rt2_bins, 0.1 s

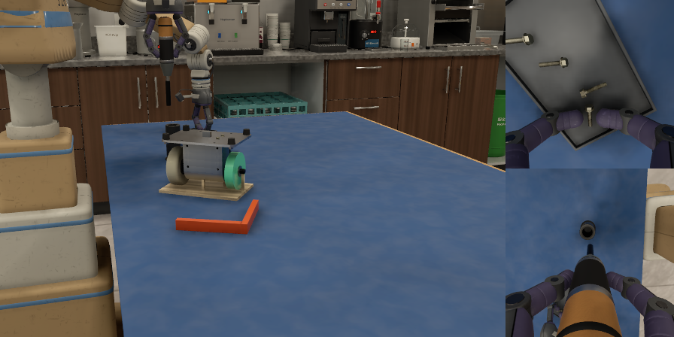R 350 -20 1041, 0 0 -100, -99 13 0, 30, tips 0 -23 146, 0 23 146. L 493 261 761, 1 0 -100, -25 97 0, 12, tips 0 14 130, 0 -14 131. Base. Camera 157 -1473 1139, 27 92 -27, 96 -28 0

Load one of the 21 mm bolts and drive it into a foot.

0 128 128 128 128 128 128 225 128 128 128 128 128 128 128 128 128 128 128 128 248 128 126 128 128 130 128 128 128 128
